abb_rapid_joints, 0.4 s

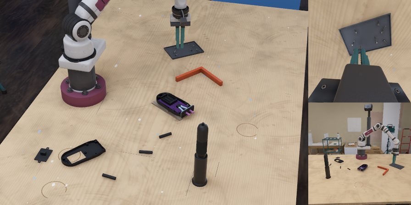R joints -53 50 84 -16 55 -67, 290 369 47, 1 -2 -100, 96 28 1, 6. Camera 686 -1460 1160, -21 77 -60, 96 26 -1
MoveAbsJ [-52.6,49.7,83.9,-16.4,54.8,-67.1], vmax, fine, tool0;
g_MoveTo 6.1;

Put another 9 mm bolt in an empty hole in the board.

MoveAbsJ [-48.8,47.9,85.7,-24.1,65.1,-44.3], vmax, fine, tool0;
g_MoveTo 0.0;
